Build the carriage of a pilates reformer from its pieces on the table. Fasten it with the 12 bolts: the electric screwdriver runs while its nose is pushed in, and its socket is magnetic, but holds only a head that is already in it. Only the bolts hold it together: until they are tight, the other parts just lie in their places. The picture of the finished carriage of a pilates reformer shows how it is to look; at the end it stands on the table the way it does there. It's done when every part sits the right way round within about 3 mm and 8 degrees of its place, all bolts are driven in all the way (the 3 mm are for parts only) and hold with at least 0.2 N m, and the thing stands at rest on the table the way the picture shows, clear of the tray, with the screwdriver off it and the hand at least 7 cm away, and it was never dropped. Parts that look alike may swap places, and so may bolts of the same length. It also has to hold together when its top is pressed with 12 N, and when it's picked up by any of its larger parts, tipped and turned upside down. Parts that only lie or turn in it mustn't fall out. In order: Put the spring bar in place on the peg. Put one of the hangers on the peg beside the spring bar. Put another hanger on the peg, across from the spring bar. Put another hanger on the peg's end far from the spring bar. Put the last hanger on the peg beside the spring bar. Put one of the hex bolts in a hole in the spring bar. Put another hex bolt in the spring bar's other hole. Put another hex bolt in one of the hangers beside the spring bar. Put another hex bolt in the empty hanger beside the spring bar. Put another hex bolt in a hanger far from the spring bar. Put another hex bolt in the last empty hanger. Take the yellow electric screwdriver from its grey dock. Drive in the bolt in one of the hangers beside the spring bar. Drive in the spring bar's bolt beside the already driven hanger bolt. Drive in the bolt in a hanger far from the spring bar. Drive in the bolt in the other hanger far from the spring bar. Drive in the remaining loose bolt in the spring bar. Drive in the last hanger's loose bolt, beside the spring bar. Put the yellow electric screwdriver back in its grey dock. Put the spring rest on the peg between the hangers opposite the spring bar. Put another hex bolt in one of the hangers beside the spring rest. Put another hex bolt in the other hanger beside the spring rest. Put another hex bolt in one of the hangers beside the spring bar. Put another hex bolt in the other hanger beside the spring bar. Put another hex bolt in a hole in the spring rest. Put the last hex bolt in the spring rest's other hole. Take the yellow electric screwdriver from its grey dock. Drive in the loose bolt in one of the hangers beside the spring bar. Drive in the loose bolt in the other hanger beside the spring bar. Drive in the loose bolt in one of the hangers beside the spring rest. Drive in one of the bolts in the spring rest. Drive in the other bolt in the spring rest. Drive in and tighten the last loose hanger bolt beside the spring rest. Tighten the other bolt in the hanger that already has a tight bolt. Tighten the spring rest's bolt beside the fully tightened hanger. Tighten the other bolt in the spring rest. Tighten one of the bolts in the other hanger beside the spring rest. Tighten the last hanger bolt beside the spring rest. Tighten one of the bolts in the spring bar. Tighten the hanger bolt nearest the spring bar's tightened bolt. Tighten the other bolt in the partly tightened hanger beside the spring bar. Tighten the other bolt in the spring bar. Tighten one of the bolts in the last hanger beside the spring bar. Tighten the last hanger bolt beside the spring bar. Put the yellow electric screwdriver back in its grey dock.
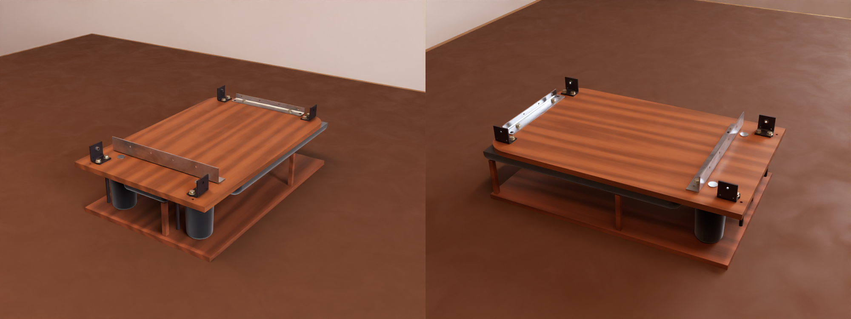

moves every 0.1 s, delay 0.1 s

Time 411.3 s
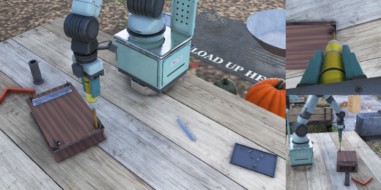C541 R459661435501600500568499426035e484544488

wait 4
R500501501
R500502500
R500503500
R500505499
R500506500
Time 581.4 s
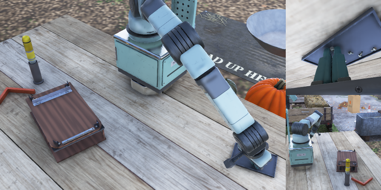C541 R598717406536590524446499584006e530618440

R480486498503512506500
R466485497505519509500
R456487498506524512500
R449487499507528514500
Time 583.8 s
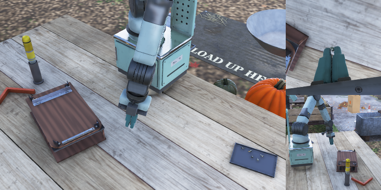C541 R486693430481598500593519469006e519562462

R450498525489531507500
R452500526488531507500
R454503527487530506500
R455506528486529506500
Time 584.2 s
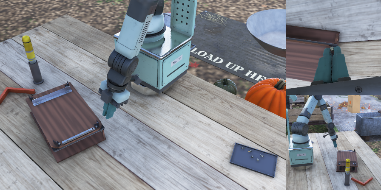C541 R466692440470595496568518429006e513561462

R457508527486528505500
R464510524488524504500
R471512520489520503500e453508500
R484512511493512502500
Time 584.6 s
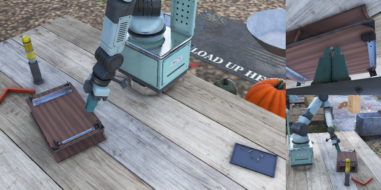C541 R449695451461592492534506406006e494562461

R493511505
R498508501499501500500
R499504501500500500514
R499501500500500500508
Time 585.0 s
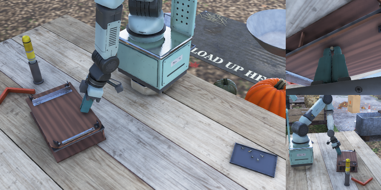C541 R444699454458590490523500403006e485566459

hold
hold
hold
R500499500500500499500
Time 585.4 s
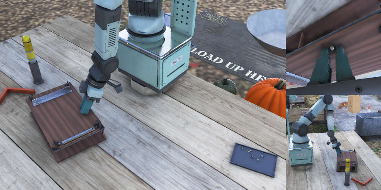C541 R444699454458590490523500403014e485566459

R500498500501500496500
R500499500503500490500
R500500500504500483500
R499501500505500479500
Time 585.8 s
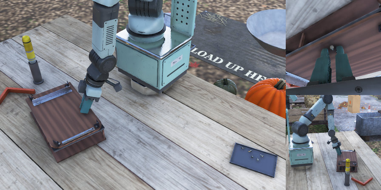C541 R444699454464593492523500403014e482565462

R498501500505500478500
R498501500505500480500
R499500500504500484500
R500501500502500491500
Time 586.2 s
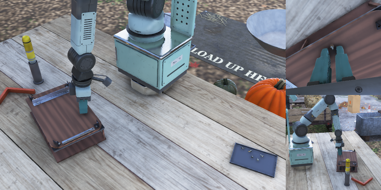C541 R443699454492600499523501403014e469563470

R500502500
R500502500500500499500
hold
R500500500
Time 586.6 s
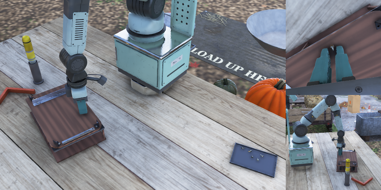C541 R443700454500600501523501403014e465564471

hold
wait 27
R500500500499500501500
R500499500499500504500
R501499500498500509500
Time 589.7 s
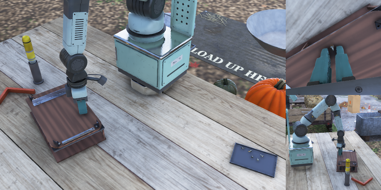C541 R443700455500600500523500403014e465564471

R501498499496499516500
R502498500494498521500
R502498500493498525500
R502499500494499526500
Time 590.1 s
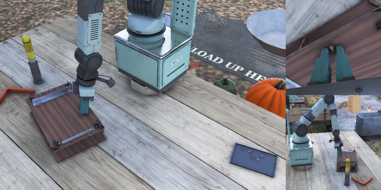C541 R444699454476597493525499403014e473562467

R502498500494499527500e542519469
R502497500493499527500
R501497501493500527500
R501497500493500526500
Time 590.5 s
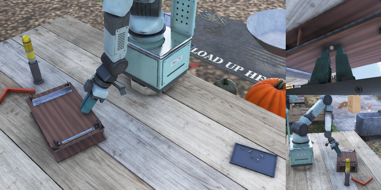C541 R444698454443581484526500403014e489569456

R502498501493500527500
R502498500493500525500
R502499500494500523500
R501499501495500520500
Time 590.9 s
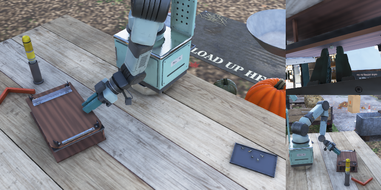C541 R445697454419554478526500403014e507587444

R501500501496500517500
R501501501496500514500
R502501500497500512500
R502501500498500509500
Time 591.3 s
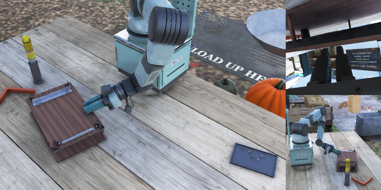C541 R445697455409533475526500403014e519604440

R501501500498500506500
R500501500499500504500
hold
hold
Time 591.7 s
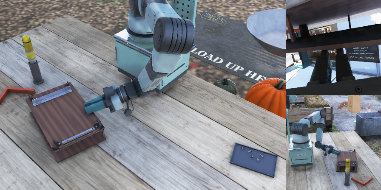C541 R446697455406524475526500403014e523611439

hold
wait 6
R500500500500500500486
hold
hold
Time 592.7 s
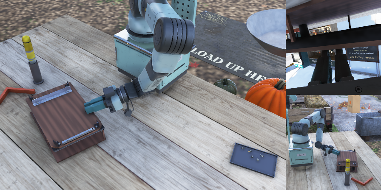C541 R446697455406524475526500403007e523611439

hold
hold
R500498500500500498500
R501496499499500495500
R502493497498501488500
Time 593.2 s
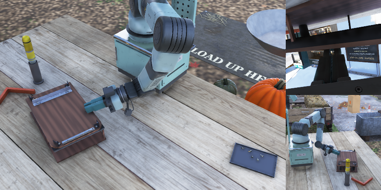C541 R446697455407526475526500403006e523610439

R502492494498503481500
R502493490498505473500
R503495488498506469500
R503495488499507467500
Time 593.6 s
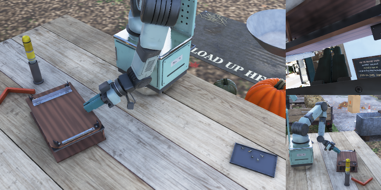C541 R447694452417552478519490402006e513591443

R504495488500508467500
R504495487501509467500
R504496487501510467500
R504497487502511468500
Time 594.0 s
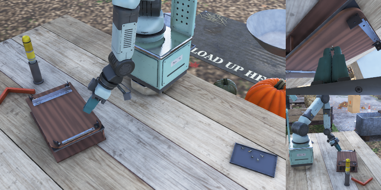C541 R448693447447584486501485401006e495565458

R504497486503511469500
R506497484504511470500e520510488
R506497485504510473500
R504498492505507481500
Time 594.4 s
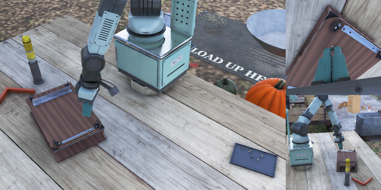C541 R450691441485599496481493402006e497562461

R502499495503505487500
hold
R501501499
hold
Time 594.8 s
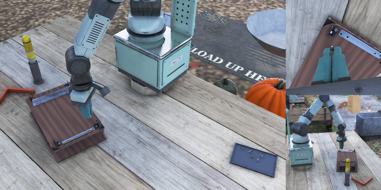C541 R451691439501600500474500403006e495565458

hold
R500500500
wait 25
R501504499500499500500
R502509498500497500500
R504515498501495500500
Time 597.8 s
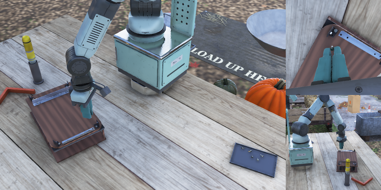C541 R451691439500600500475500403006e494565458

R504517498500495500500
R505514498500496500500
R504509499
R503505499
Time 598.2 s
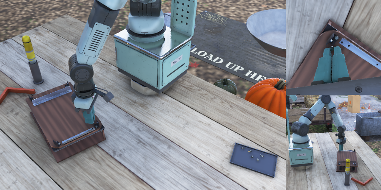C541 R453697438500600500481500402006e492569456

hold
R500501500
R500501500
R500502500
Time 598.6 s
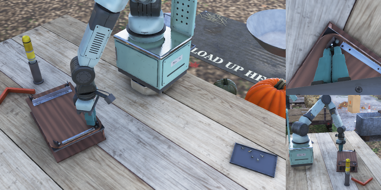C541 R454699438500600500481500402006e492570455

hold
R500501500
hold
hold
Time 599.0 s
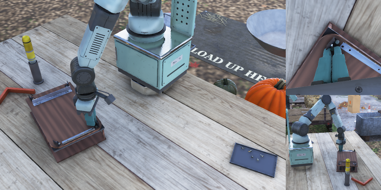C541 R454699438500600500481500402006e492570455

hold
hold
hold
Re485495507
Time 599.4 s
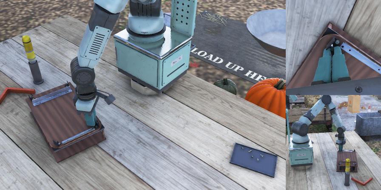C541 R454699438500600500481500402006e492570455

hold
hold
hold
hold
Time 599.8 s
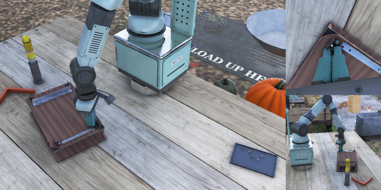C541 R454699438500600500481500402006e488569457

R499501500
R499502499
R499503499
hold
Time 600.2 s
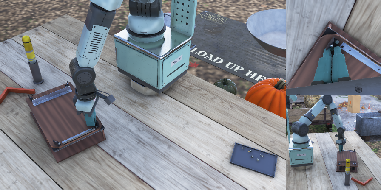C541 R453700438500600500481500402006e488569456

hold
hold
R500501500
hold
